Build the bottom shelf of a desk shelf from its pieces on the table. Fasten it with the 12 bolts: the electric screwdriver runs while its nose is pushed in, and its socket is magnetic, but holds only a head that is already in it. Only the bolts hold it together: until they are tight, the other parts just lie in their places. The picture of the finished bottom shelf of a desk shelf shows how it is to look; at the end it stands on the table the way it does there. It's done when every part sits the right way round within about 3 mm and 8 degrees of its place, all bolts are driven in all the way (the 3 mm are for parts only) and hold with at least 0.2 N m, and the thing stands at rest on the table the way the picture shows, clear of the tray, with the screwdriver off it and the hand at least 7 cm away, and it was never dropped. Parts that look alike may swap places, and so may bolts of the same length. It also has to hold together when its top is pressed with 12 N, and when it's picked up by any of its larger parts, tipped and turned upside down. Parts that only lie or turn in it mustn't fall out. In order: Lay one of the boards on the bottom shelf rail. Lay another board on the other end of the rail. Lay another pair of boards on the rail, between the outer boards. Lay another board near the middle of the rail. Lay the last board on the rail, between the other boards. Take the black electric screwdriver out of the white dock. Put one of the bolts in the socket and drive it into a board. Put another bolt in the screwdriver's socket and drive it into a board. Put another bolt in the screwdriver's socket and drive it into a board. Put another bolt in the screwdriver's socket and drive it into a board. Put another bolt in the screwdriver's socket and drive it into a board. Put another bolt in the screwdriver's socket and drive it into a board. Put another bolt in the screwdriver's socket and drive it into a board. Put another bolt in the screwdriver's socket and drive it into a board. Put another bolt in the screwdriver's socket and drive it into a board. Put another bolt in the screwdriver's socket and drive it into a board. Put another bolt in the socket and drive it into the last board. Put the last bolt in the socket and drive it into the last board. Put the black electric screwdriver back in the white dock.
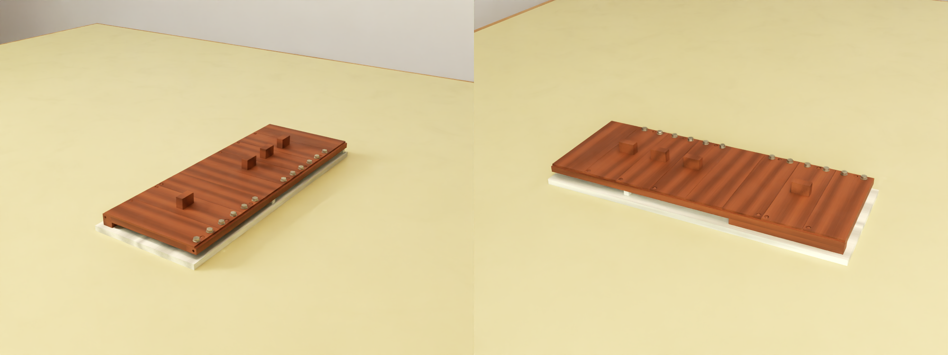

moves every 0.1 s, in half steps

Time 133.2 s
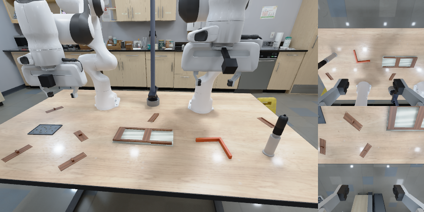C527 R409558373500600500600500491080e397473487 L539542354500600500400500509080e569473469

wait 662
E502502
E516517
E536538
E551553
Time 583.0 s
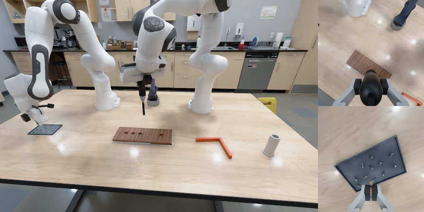C527 R327624426507600504587496450002e374482470 L477562417476585547588500547033e563473476

R583466444513520483500
R592476450512520481500
R598486453512522481500
R601490459512522481500
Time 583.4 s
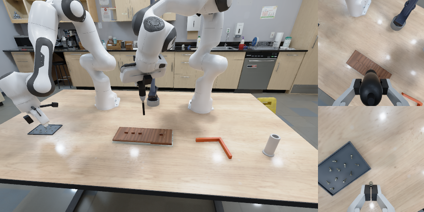C527 R345619415521597511577491436002e380480471 L477562417476585546588500547033e563473476

R603494463512520481500
R603498467512520481500
R604500469512520479500
R604500471510520479500
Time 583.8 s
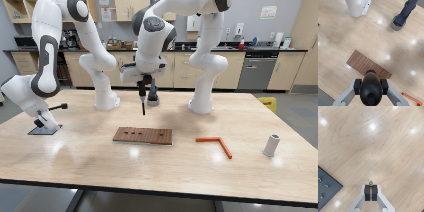C527 R367618408535592515564488424002e384480469 L477562417476585546588500547033e563473476

R608498474510520479500
R611498480512522477500
R609498484512522475500
R608502490510520475500
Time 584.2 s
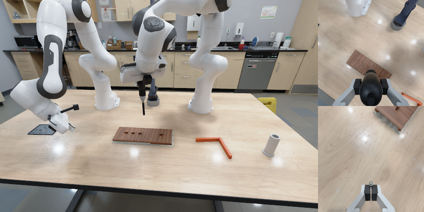C527 R390617403551584516550486414002e387481466 L477562417476585546588500547033e563473476

R608502498510520475500
R607500505512520475500
R608498512512520473500
R606498519512520473500
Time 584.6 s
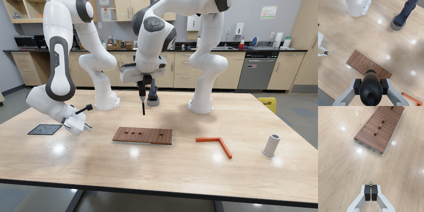C527 R413617404567573514534486407002e390482464 L477562417476585546588500547033e563473476

R606498523511520471500
R605496525511518471500
R604496523511518471500
R606494521511518469500
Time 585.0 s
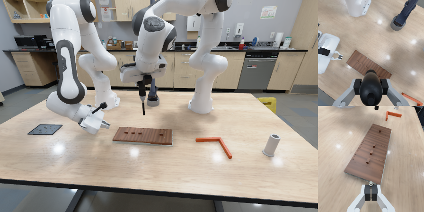C527 R435616409582557509518489402002e393483462 L477562417476585546588500547033e563473476

R606492521511516467500
R606488519511516469500e522514478
R600488519513514469500
R592488518511512471500
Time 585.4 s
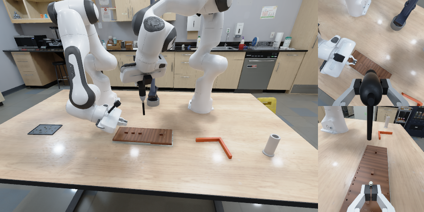C527 R457614413593536503506495400002e397486457 L477562417476585546588500547033e563473476

R576490515508510477500
R561492511507506483500
R549496506503504490500
R545498504501502494500
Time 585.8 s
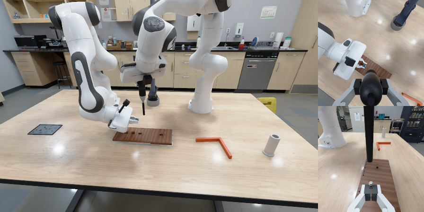C527 R471612415597524500501500400002e400489454 L477562417476585546588500547033e563473476

R536496503
R524498502
R512498501
hold
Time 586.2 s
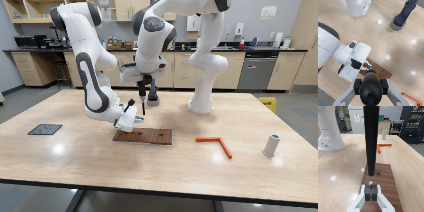C527 R477612416597523500500500400002e402490453 L477562417476585546588500547033e563473476

hold
hold
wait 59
L498504500
L498510500
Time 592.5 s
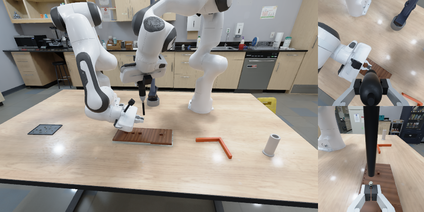C527 R477611416597523500500500400002e402490453 L477562417476585546588500547033e563473476

L498516502
L498514502
L498512502
L500508500
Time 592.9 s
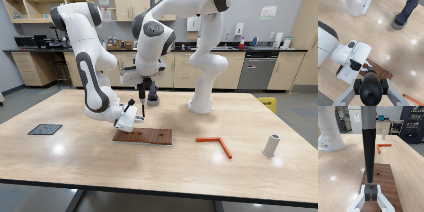C527 R477611416597523500500500400002e402490453 L476565417476585547588500547033e562473475

L500506498
L500504498
hold
hold
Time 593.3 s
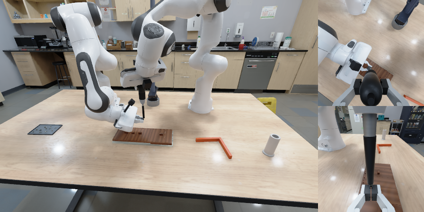C527 R477612416597523500500500400002e402490453 L476566417476585547588500547033e561473475

L500502500500496500500
L498502498500492500500
hold
L500502498
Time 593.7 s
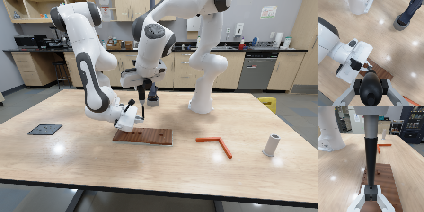C527 R477612416597523500500500400002e402490453 L476567417474585546587500550033e561473475

L504500500500504500500
L504500500500508500500
L502500502500510500500
L500502504500510498500
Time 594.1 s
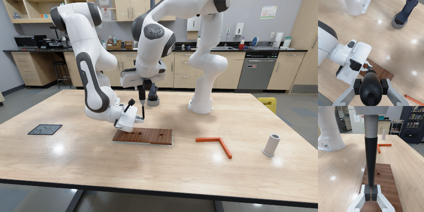C527 R477612416597523500500500400002e402490453 L476567417476585547589500545033e561473475

L498502504
hold
L498500500502496500500
L498500498502492500500
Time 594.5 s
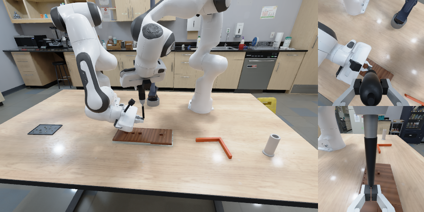C527 R477612416597523500500500400002e402490453 L476567417476585547589500545033e561473475

L500500498500486500500
L500502500500480500500
L500502500500474500500
L500502500500470500500
